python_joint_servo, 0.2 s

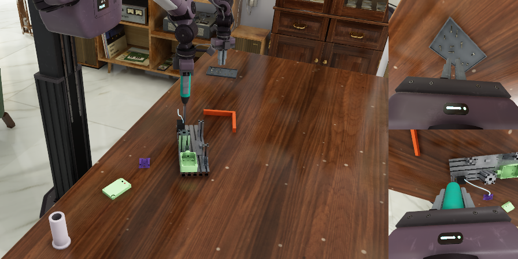R joints 110 3 -125 99 -54 14 -22, 430 13 193, 1 0 -100, 43 -90 1, 36. L joints 74 75 -111 65 -53 15 42, 401 580 62, 4 -8 -100, 69 72 -3, 9. Torso joints 799. Base. Camera 901 -1229 873, -27 79 -54, 93 35 4
right.servo_j([1.923, 0.057, -2.185, 1.723, -0.935, 0.253, -0.376])
right.gripper.move(0.036)
left.servo_j([1.290, 1.305, -1.937, 1.140, -0.918, 0.266, 0.727])
left.gripper.move(0.009)
torso.move(0.799)
base.move(0.000, 0.000, 0.000)

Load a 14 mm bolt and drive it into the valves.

right.servo_j([1.925, 0.059, -2.183, 1.725, -0.936, 0.254, -0.376])
right.gripper.move(0.026)
left.servo_j([1.246, 1.249, -1.923, 1.040, -0.929, 0.232, 0.881])
